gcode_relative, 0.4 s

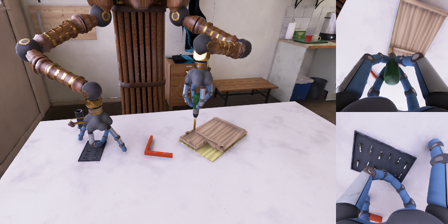R 624 -266 9, 0 0 -100, -86 51 0, 0, tips 0 -7 162, 126 0 172, 0 7 162, -126 0 172. L 614 212 189, 0 -1 -100, -3 100 -1, 29, tips 0 25 178, 24 0 178, 0 -24 178, -24 0 178. Base. Camera 1467 -108 629, -86 18 -48, 19 98 1

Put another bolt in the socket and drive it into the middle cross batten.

T1 G91 G1 X0.3 Y-1.0 Z19.1
T1 M100 (index) 4.1 0.0 -2.6
T1 M100 (ring) -6.3 0.0 -3.6
T2 G91 G1 X0.0 Y0.0 Z0.0 A0.0 B0.0 C0.0 S14.7
